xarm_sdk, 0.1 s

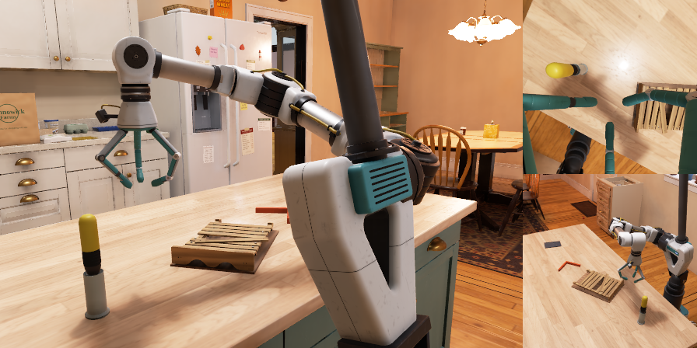R 552 99 228, 3 -1 -100, 6 -100 1, 47, tips 0 -30 167, 26 15 167, -26 15 168. Base. Camera -235 536 446, 68 -70 -20, -72 -69 -1
arm.set_servo_cartesian([552.0, 98.7, 228.2, 179.4, -1.8, 3.5])
arm.set_gripper_position(228)
arm.move_thumb(0.0, -29.9, 167.2)
arm.move_index(26.2, 14.9, 167.3)
arm.move_middle(-25.7, 14.6, 167.5)
base.move(0.0, 0.0, 0.0)

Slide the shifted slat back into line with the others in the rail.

arm.set_servo_cartesian([555.2, 43.2, 195.0, 179.3, -1.0, 11.4])
arm.set_gripper_position(156)
arm.move_thumb(0.0, -21.8, 163.7)
arm.move_index(17.1, 9.8, 163.3)
arm.move_middle(-16.6, 9.5, 163.5)
base.move(0.0, 0.3, 0.0)
